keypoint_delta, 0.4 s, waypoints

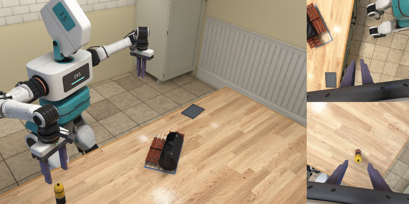R -304 804 716, 0 100 -1, -48 -1 -88, 67. L -26 796 1485, 0 100 -1, -88 0 48, 17. Base. Camera 1094, 3 55 83, 100 -6 0

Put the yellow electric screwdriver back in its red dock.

R501493499499500501499499500 L500500500 B500500500
